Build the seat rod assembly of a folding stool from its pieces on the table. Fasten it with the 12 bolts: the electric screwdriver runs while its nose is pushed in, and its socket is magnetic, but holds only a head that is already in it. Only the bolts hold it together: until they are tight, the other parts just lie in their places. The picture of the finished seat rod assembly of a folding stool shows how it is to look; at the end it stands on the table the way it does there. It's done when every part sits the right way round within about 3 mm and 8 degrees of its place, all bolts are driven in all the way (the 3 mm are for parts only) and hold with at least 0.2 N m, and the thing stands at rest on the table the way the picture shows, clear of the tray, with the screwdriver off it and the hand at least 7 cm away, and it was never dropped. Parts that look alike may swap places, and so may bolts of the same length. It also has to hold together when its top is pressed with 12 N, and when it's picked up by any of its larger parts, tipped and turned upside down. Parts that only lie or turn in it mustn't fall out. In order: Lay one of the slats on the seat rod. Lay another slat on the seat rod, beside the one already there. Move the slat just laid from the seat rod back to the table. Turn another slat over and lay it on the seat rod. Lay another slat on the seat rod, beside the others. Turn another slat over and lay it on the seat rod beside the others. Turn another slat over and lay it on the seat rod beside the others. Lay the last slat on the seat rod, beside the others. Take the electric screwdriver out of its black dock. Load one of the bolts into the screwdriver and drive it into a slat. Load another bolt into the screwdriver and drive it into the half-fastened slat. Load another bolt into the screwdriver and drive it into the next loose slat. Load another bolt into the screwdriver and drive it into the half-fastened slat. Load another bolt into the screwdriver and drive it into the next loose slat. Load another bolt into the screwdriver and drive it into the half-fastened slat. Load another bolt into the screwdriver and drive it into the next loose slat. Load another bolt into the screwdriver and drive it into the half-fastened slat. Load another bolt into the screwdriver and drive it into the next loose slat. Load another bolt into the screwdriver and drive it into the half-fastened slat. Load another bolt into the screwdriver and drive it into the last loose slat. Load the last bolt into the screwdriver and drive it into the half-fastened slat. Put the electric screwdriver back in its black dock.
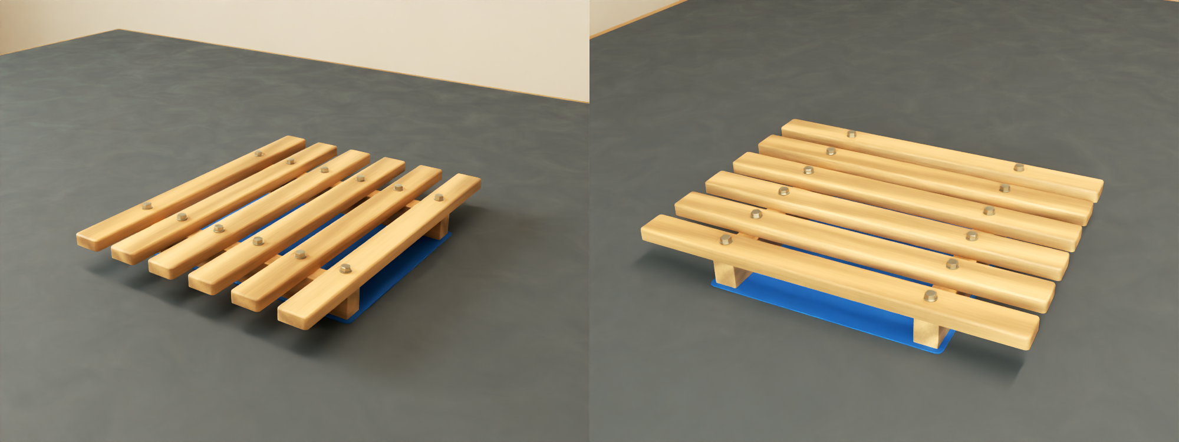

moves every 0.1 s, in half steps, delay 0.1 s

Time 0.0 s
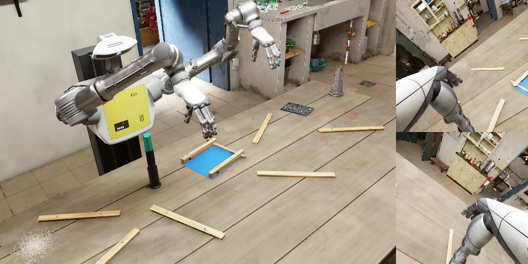C530 R493634496506600501561497421104t509490633i525612635m507613635r489613631e395612500 L564630623499600501442498581104t509510633i525388635m507387635r489387631e526638704

R497498501 L497498501
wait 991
R496496500 L494496501
R496490500 L496488502
R497480501e504484500 L497478501
R496470502e503470499 L496470500
R496462502e503462499 L496462500
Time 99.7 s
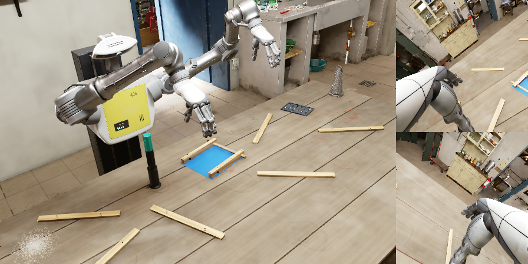C530 R493632496506600501561497421104t509490633i525612635m507613635r489613631e395610500 L564628623499600501442498581104t509510633i525388635m507387635r489387631e526636704

R497456501e504460500 L496456502
R497446501e504450500 L497446501e500446500
R496440500e503444499 L497440501e500440500
R496434500e504438498 L496434502e500434500
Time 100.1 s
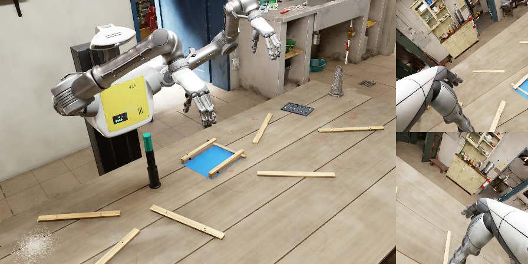C530 R493622496506600501561497421104t509490633i525612635m507613635r489613631e395600500 L564618623499600501442498581104t509510633i525388635m507387635r489387631e526627704

R497430501e505432496 L494430501e502430501
R497426501e505426492 L497426501e503424502
R497424501e506422487 L497424501e505422503
R497424501e506420483 L496424502e508422505
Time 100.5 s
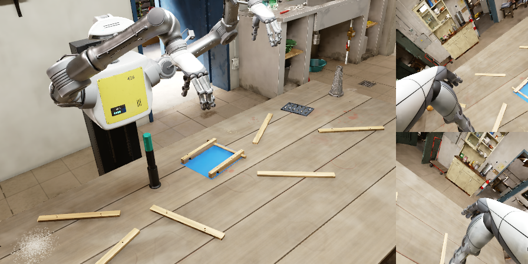C530 R493608496506600501561497421104t509490633i525612635m507613635r489613631e395586502 L564604623499600501442498581104t509510633i525388635m507387635r489387631e525612703

R496424502e506418475 L494424501e511422509
R497428501e508418469 L496426500e512422510
R497430501e508418465 L497430501e516424513
R497434501e509418460 L497434501e519430515
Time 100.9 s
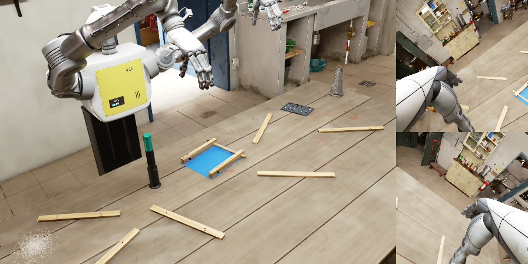C530 R493591496507600501561497421104t509490633i525612635m507613635r489613631e395572505 L564587623499600502442498581104t509510633i525388635m507387635r489387631e524596702

R497440501e509422456 L496440502e521434516
R499446502e510426452 L496446502e522442517
R499454502e509434449 L494456501e525450516
R499462502e509442449 L496464500e525458516
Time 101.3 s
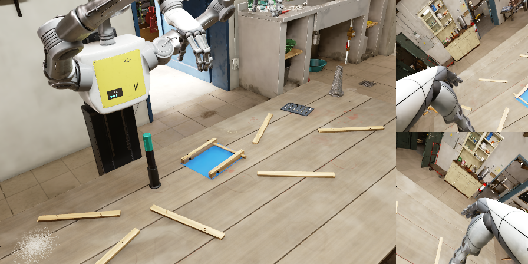C530 R493579496507600501562497421104t509490633i525612635m507613635r489613631e394559507 L564574623499600501442498581104t509510633i525388635m507387635r489387631e523583702

R497472501e509450449 L497474501e525466516
R498480499e509462453 L496482502e522474517
Re509474456 Le518484516
Re509484463 Le515488514
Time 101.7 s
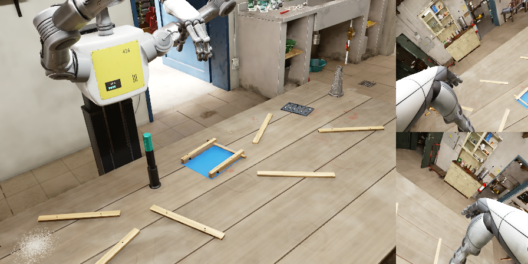C530 R493572496507600501561497421104t509490633i525612635m507613635r489613631e394552505 L564568623499600501442498581104t509510633i525388635m507387635r489387631e524578702

Re508490472 Le510490511
R496498502e507494481
hold
hold
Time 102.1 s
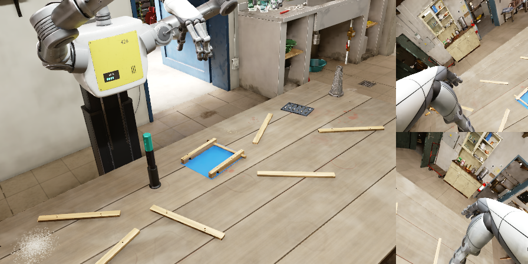C530 R493572496506600501561497421104t509490633i525612635m507613635r489613631e395550500 L564568623499600501442499581104t509510633i525388635m507387635r489387631e526578704

hold
hold
hold
hold
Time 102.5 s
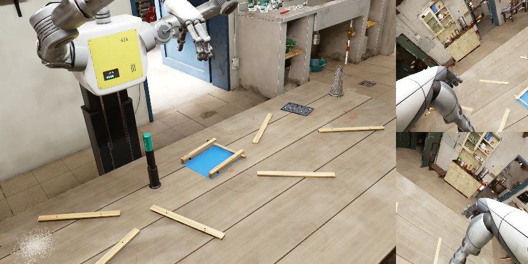C530 R493573496506600501561497421104t509490633i525612635m507613635r489613631e395550500 L564569623499600501442498581104t509510633i525388635m507387635r489387631e526578704

hold
R497498501501500498500
R501504506505500496500
R509512513509500494500
R518522521515498488500
R524530530522498481500e500530486
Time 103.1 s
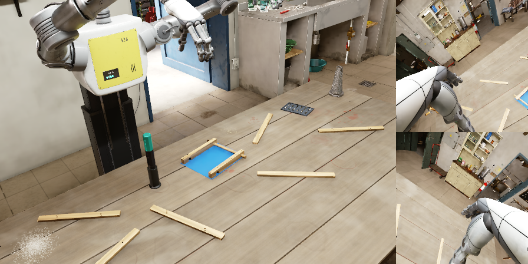C530 R494574497508600505561499421104t509490633i525612635m507613635r489613631e395552499 L564568623499600501442498581104t509510633i525388635m507387635r489387631e526577704

R527536539530500476500
R530536550539500473500e499546480
R533538564550502470500e497554479
R532532573561506468500e494564477
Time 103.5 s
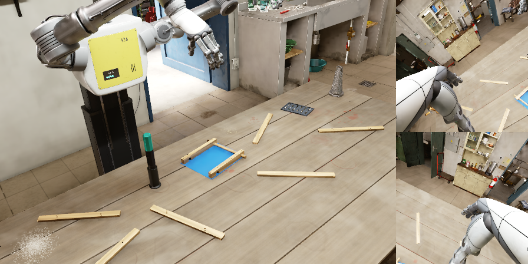C530 R502581507524594526562505422104t509490633i525612635m506613635r489613631e395559496 L564568623499600501442498581104t509510633i525388635m507387635r489387631e526577704

R528522582574508467500e492576476
R521504590590510467500e487584475
R511482590605514470500e483590475
R496454583622518476500e479598477
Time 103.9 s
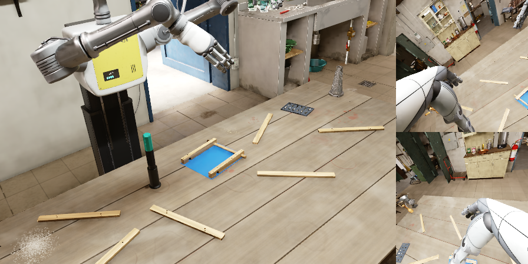C530 R509585526545560566562532428104t509490633i525612635m506613635r489613631e392574491 L564569623499600501442498581104t509510633i525388635m507387635r489387631e526577704

R481428566636518485500e476600482
R470410540645516496500e474600488 Le493492503
R462402507649510505500e474596493
R457406475652506515500
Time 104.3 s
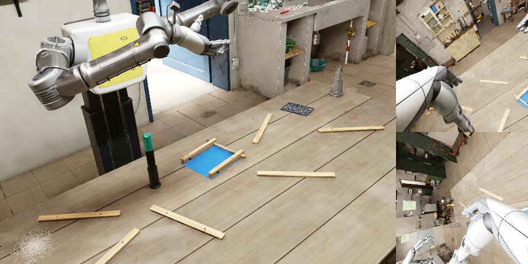C530 R508569541560479578560576475104t509490633i525612635m506613635r489613631e386592487 L564569623499600501442498581104t509510633i525388635m507387635r489387631e526577704

R456418446654500523500e473588502
R459444424655494529500
R464474408655490533500
R468504398652486538500
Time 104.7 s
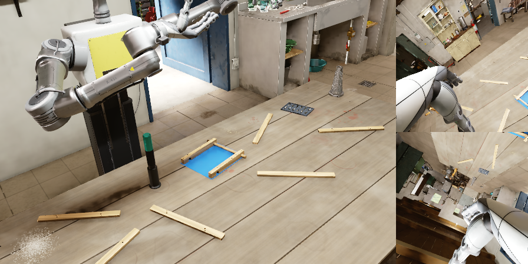C530 R501550532568433528548570552104t509490633i525612635m506613635r489613631e380608486 L564568623499600501442498581104t509510633i525388635m507387635r489387631e526577704

R472526399644484538500
R472542406634486536500
R471548415618488535500e461544506
R468542425596490531500
